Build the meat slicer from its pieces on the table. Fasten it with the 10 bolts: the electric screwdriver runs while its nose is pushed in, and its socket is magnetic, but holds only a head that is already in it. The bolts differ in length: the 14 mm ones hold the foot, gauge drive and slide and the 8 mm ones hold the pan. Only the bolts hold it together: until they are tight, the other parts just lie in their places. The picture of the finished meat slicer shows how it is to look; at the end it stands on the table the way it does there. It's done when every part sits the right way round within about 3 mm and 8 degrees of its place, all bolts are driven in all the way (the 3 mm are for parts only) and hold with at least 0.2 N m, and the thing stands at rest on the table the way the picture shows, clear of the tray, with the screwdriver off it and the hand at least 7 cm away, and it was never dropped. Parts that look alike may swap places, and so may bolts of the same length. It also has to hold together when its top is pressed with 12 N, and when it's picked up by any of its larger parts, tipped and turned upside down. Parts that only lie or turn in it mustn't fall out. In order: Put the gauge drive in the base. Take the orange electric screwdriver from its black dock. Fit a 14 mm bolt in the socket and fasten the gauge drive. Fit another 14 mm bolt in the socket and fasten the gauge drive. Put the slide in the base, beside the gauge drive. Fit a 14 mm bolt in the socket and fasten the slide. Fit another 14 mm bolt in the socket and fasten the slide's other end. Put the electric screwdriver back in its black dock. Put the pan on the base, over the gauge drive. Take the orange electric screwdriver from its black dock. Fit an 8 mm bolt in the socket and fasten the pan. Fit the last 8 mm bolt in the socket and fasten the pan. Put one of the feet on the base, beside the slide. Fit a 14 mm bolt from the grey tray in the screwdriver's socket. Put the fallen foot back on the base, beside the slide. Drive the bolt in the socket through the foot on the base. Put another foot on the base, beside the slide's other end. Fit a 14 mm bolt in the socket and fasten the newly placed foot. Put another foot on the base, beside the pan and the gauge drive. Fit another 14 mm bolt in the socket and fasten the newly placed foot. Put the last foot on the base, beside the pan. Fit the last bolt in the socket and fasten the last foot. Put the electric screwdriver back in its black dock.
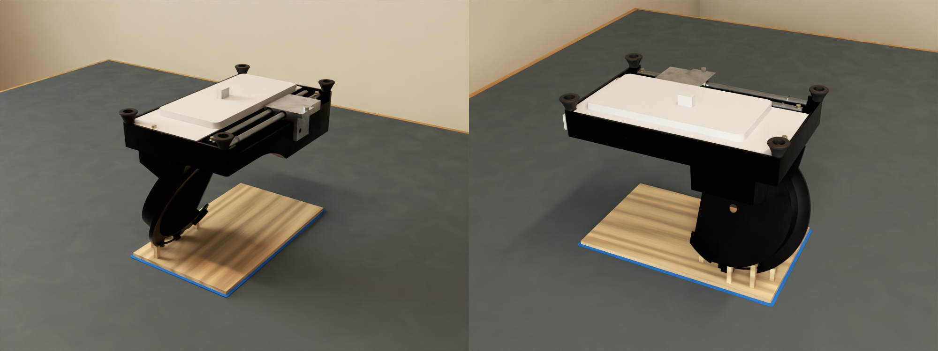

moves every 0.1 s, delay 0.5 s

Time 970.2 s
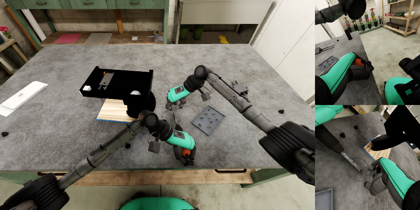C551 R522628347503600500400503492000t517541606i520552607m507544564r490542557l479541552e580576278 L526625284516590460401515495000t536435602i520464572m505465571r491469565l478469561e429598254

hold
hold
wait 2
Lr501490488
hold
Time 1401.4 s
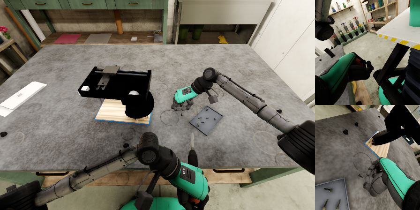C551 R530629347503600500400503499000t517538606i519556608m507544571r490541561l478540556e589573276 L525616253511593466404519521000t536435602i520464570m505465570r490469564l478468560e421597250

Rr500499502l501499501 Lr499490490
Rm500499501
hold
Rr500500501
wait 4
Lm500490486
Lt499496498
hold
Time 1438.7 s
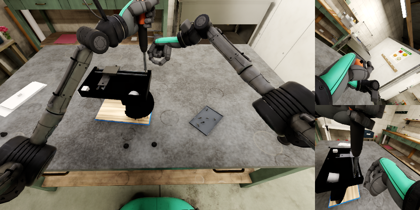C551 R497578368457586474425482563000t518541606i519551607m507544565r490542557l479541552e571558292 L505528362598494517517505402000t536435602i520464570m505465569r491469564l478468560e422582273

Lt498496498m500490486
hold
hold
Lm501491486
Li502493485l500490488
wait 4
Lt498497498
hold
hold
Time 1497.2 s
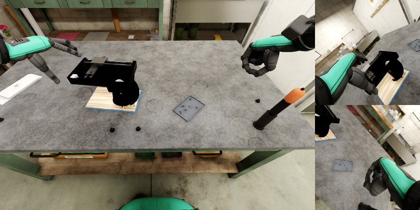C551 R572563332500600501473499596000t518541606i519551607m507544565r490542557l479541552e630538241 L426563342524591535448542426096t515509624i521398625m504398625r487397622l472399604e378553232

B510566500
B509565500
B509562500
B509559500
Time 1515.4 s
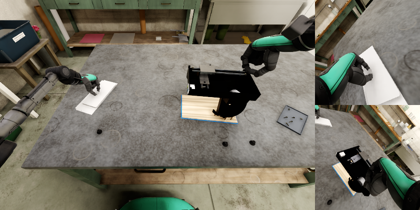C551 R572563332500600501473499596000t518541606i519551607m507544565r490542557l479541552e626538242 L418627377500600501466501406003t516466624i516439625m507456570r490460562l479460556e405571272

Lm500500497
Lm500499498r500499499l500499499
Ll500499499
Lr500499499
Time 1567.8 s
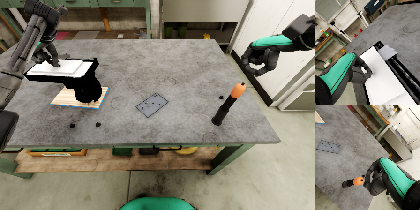C551 R572563332500600501473499596000t518541606i519551607m507544565r490542557l479541552e626538242 L395578368499600506599502485000t515457622i517447623m507455563r490457556l478458551e409560282

hold
L499501498
L499501498
L500501498
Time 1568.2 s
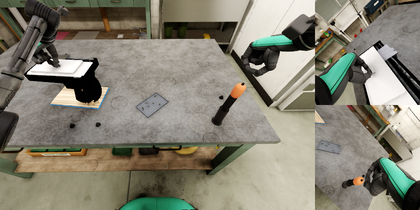C551 R572563332500600501473499596000t518541606i519551607m507544565r490542557l479541552e626538242 L395579368499600506599502485000t515457622i517447623m507455563r490457556l478458551e409561282

L500500498
hold
L500501499t501489496
L500501499
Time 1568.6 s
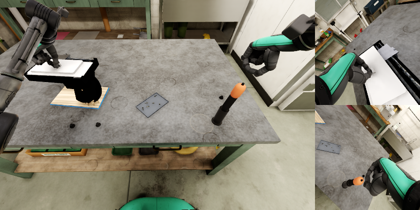C551 R572563332500600501473499596000t518541606i519551607m507544565r490542557l479541552e626538242 L395580368499600506599502485000t515457622i517447623m507455563r490457556l478458551e409561281

Li501511496
hold
hold
hold
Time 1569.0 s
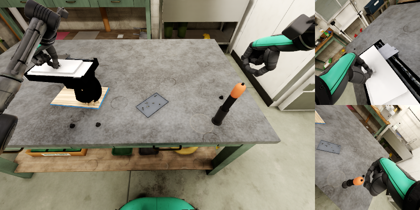C551 R572563332500600501473499596000t518541606i519551607m507544565r490542557l479541552e626538242 L395580367499600506599502485000t515457622i517447623m507455563r490457556l478458551e408562281

L500502501t501488496i502512495
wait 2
Lt502488495
hold
Le524519504
hold
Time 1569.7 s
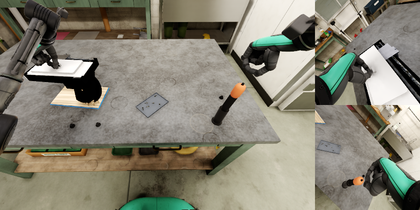C551 R572563332500600501473499596000t518541606i519551607m507544565r490542557l479541552e626538242 L394580367499600506599502485000t515457623i517448624m507455563r490457556l478458551e408562281

L501503499500500500500
hold
hold
hold
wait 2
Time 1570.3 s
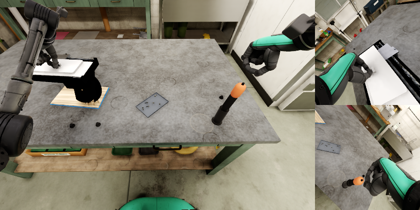C551 R572563331500600501473499596000t518541606i519551607m507544565r490542557l479541552e626538242 L395579367499600506599502485000t515457623i517447624m507455563r490457556l478458551e414566282

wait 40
L500500500
L499498499499502501500
L499497498
L499499499
L500501500
L500499500
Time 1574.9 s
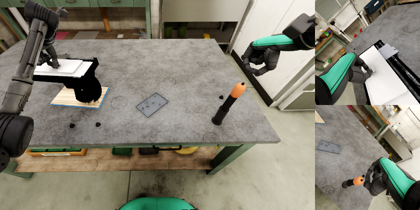C551 R572563331500600501473499596000t518541606i519551607m507544565r490542557l479541552e626538242 L395579367499600507599502485000t515457623i517447624m507455563r490457556l478458551e414566282

hold
hold
hold
hold
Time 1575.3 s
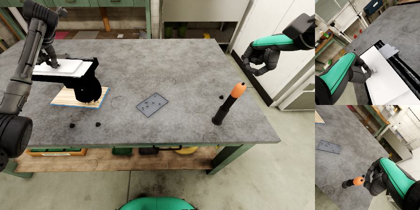C551 R572563331500600501473499596000t518541606i519551607m507544565r490542557l479541552e626538242 L394579367498600506599503483000t515457623i517447624m507455563r490457556l478458551e414566281

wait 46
L500499499
L500497498500502501500
L500496498
L500499499
L500501499
L500502500
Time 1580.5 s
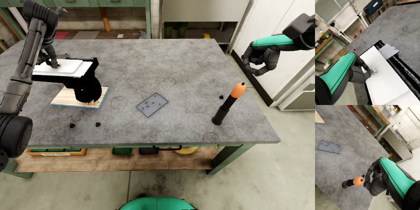C551 R572563331500600501473499596000t518541606i519551607m507544565r490542557l479541552e626538242 L394579367498600506599503483000t515457623i517447624m507455563r490457556l478458551e414566281

L500502500
L500502500
L500501499
L500501498
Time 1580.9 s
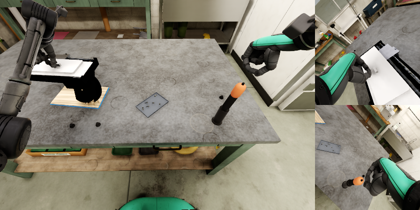C551 R572563331500600501473499596000t518541606i519551607m507544565r490542557l479541552e626538242 L394578366497600506598504481000t515457623i517447624m507455563r490457556l478458551e413567281

L500501498
L499501498
L499501498
hold
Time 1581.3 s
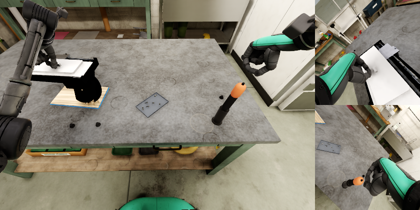C551 R572563331500600501473499596000t518541606i519551607m507544565r490542557l479541552e626538242 L394579366497600506598504481000t515457623i517447624m507455563r490457556l478458551e413567281

L500501499
L500501499
hold
L500501499
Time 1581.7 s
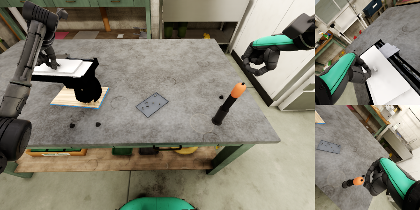C551 R572563331500600501473499596000t518541606i519551607m507544565r490542557l479541552e626538242 L394579366497600506598504481000t515457623i517447624m507455563r490457556l478458551e413568280

hold
L500501500
L500501501
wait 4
Le525513505
hold
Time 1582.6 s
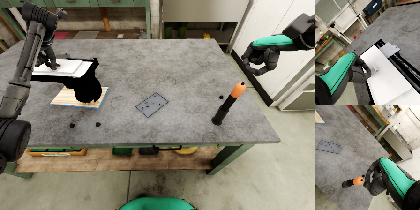C551 R572563331500600501473499596000t518541606i519551607m507544565r490542557l479541552e626538242 L394579365497600506598504481000t515457623i517447624m507455563r490457556l478458551e413568280

hold
hold
hold
hold
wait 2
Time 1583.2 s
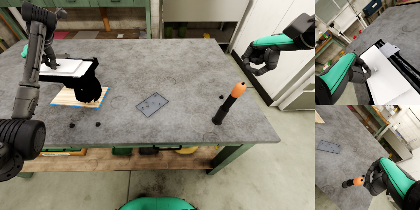C551 R572563331500600501473499596000t518541606i519551607m507544565r490542557l479541552e626538242 L394579365498600506598503481000t515457623i517447624m507455563r490457556l478458551e419571281

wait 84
Lt502487495i503514494
L499499500t503478490i504522489
L499497500t503479490i504522489m500500499r499500500
L500493501t500505502i499496502m500501503r500501503l501501502
L501490502t500508502i498494502m499501508r500502507l500502506
L501490505499498499500t500510502i498492501r500502507l500502506
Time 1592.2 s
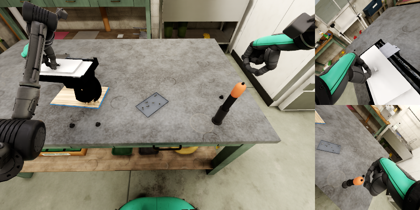C551 R572562331500600501473499596000t518541606i519551607m507544565r490542557l479541552e626538242 L394579365497600506598504481000t515457623i517447624m507455563r490457556l478458551e419571281

L501491508497496498500t500503501i499498500m500500505r500501506l500501505
L501493511497496498500t500506500i499495500m500500502r500501504l501501504
L501494512497496498500t501501500i500499500m500500502
L501496510498496499500t500506500i499494500m500500502
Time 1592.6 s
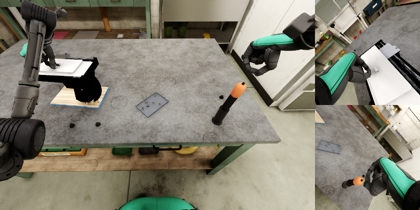C551 R572562331500600501473499596000t518541606i519551607m507544565r490542557l479541552e626538242 L394578365497600506598504481000t514457623i517447625m507456563r490457556l478458551e419570282

L502497506499497499500t500509500i499491500m500500502
L502499503
Li500495500
hold
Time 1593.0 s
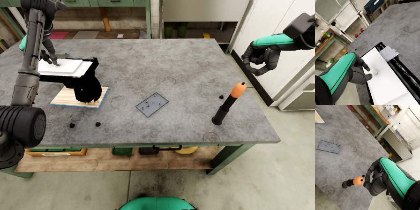C551 R572562331500600501473499596000t518541606i519551607m507544565r490542557l479541552e626538242 L394574368499600502599501486001t515465625i516441626m506456571r490459565l479461558e421564286

hold
hold
hold
hold
